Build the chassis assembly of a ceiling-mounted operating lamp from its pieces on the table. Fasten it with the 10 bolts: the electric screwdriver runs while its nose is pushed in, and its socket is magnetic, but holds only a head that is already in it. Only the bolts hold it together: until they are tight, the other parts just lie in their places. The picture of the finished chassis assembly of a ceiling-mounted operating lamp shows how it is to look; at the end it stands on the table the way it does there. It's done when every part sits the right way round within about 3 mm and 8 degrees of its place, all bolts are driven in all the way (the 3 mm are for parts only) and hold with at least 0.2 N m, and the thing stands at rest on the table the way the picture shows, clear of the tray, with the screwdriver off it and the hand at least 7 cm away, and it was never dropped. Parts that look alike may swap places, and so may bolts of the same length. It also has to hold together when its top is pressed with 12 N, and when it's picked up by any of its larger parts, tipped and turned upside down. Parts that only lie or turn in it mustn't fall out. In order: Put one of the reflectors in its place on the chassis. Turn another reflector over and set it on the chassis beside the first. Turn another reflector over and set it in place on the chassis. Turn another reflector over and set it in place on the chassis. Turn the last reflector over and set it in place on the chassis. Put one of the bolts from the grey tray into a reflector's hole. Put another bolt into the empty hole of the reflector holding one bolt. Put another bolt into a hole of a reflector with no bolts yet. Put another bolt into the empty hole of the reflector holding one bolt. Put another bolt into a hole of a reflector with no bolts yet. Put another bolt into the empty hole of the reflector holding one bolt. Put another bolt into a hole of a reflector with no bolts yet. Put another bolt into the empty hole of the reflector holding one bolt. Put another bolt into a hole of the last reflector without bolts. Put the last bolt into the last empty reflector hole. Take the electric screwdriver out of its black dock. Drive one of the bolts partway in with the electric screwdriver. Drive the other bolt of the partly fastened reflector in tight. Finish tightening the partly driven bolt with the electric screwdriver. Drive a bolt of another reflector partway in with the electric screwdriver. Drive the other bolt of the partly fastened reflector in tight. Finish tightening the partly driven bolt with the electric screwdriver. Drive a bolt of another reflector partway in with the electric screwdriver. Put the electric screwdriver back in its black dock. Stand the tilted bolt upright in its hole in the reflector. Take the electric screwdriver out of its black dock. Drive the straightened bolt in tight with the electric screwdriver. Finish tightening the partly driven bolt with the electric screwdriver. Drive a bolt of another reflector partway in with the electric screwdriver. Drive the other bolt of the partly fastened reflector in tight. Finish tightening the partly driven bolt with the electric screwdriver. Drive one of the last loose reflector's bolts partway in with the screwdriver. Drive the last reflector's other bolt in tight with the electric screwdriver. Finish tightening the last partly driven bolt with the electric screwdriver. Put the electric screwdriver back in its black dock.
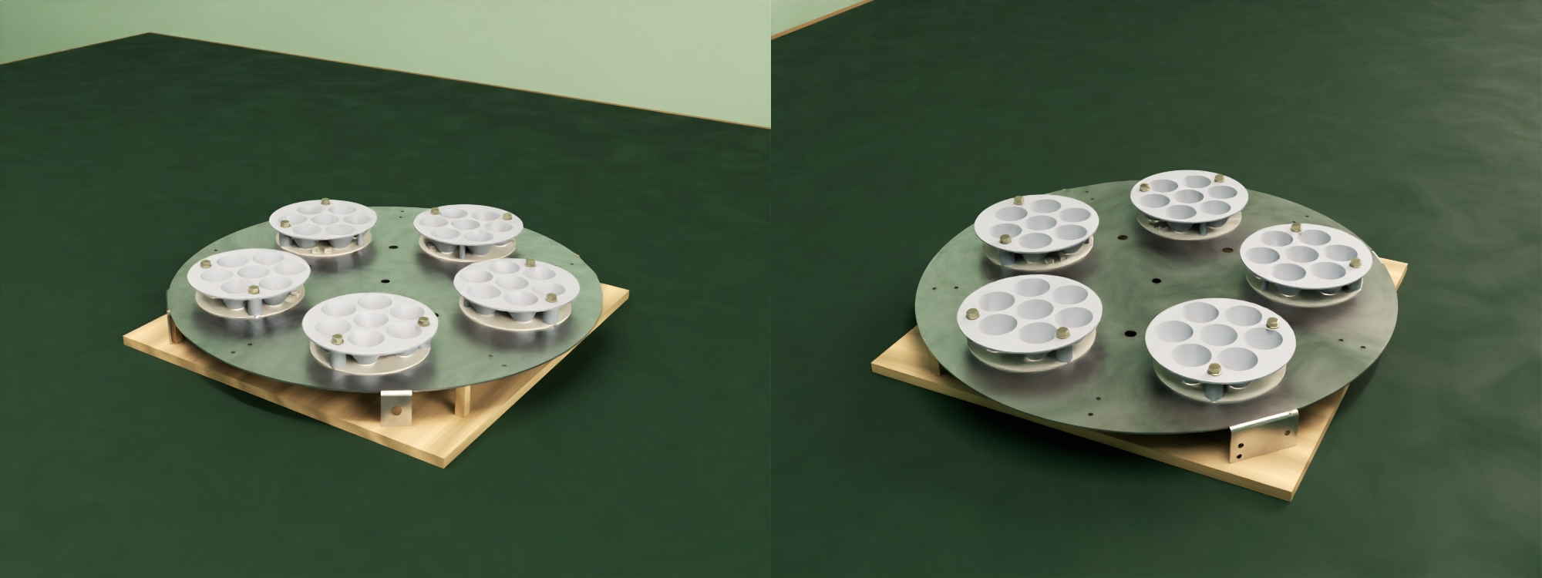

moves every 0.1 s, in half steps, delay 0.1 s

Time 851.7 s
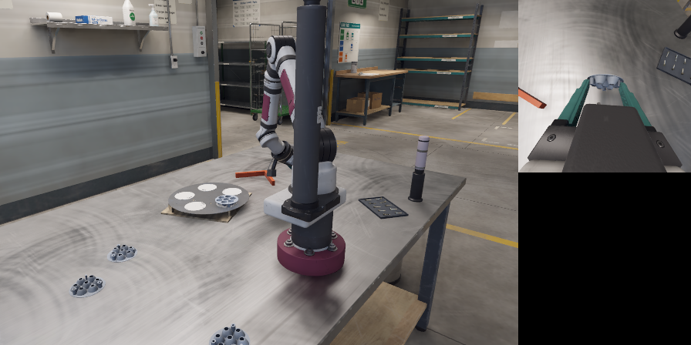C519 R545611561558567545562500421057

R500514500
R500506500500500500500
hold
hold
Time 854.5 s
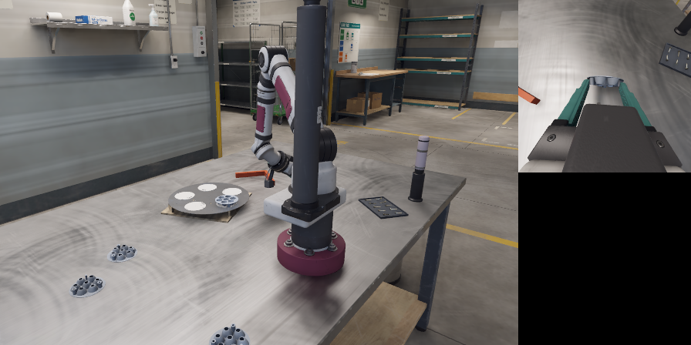C519 R543616558561564547562499421057

R482512487
R485514488
R485516490
R487518490
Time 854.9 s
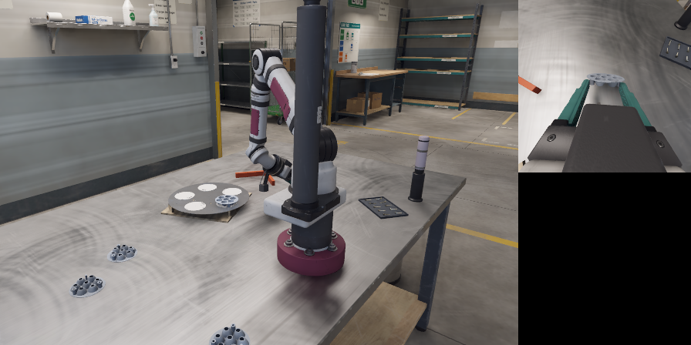C519 R539619555561564547562499421057

R489518492
R491518493
R493518495
R494516497
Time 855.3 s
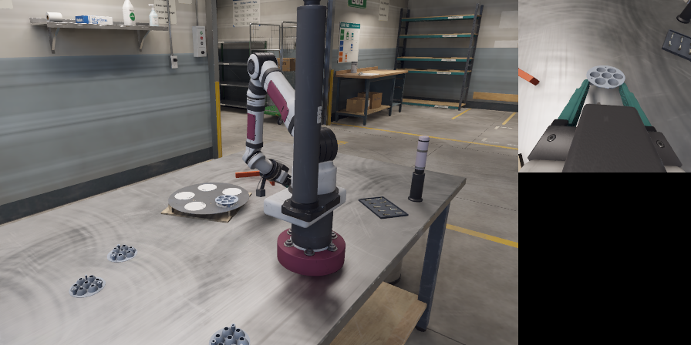C519 R537622553561564547562500421057

R496512497500500500514
R498506500500500502505
hold
R500502500
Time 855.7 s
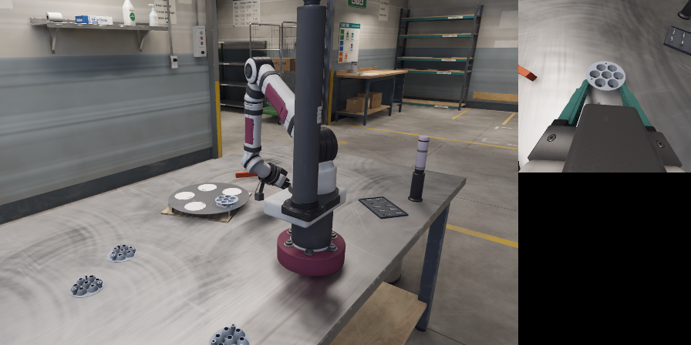C519 R536625553561563547561500421058

hold
R496500497
R493500493500500500519
R489500490
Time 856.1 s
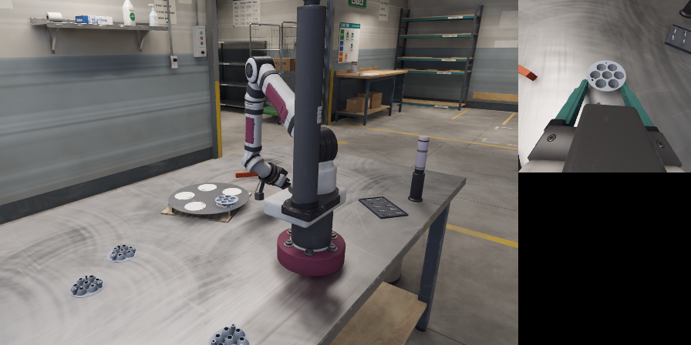C519 R536625553561564547561500421062

R487500490
hold
hold
R500500500
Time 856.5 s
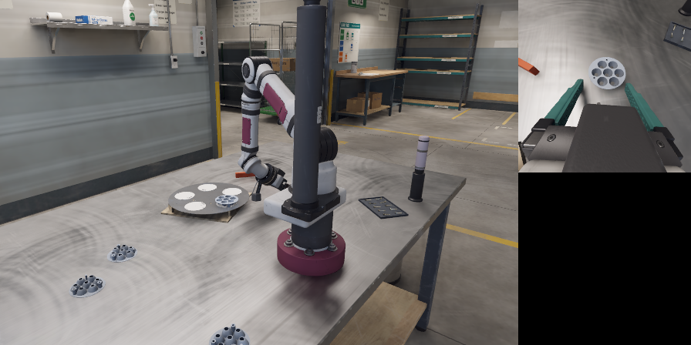C519 R533625551561564547561500421080

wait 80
R500496500
R500490500
R502482500497500504500
R504476501495502509500
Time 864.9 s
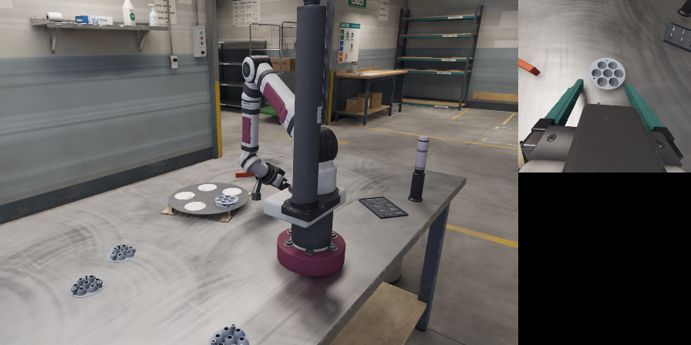C519 R533624551561564547561500421080

R506474501489508521500
R510476503484512532500
R511484506478514539500
R511490508476516541500
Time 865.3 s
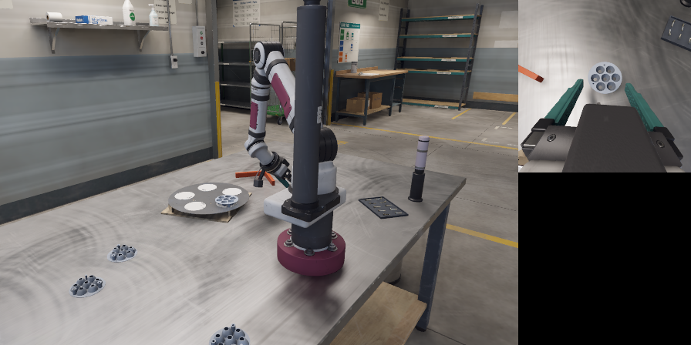C519 R535619551552576539558502418080

R511494508478514539500
R509494509481514536500
R507494507484512532500
R507494505484512530500
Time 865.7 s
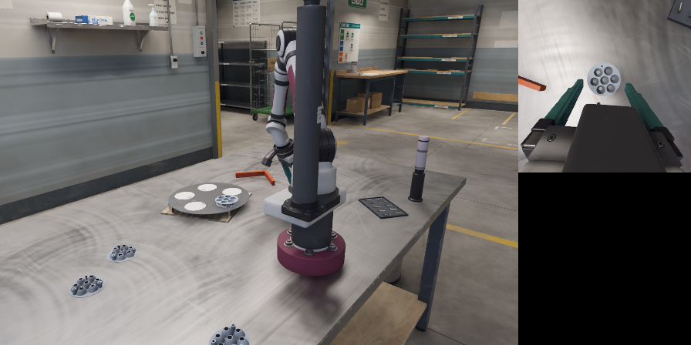C519 R537617553531593520547503412080

R508498503482512528500
R506504503482510528500
R503510505486510526500
R503516505489508523500
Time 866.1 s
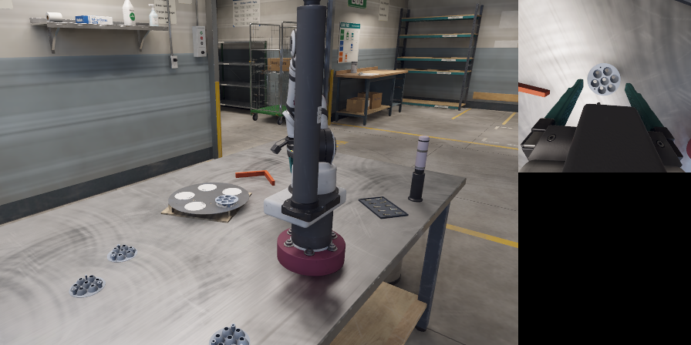C519 R539617554512599506539501408080

R502520502492504513500
R500520498497502506500
R500514498
R500506500500500500500
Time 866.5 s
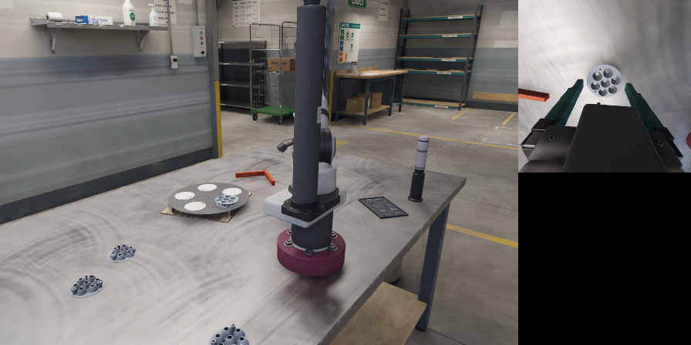C519 R539620554501600500535500406080

R500500500
hold
hold
hold
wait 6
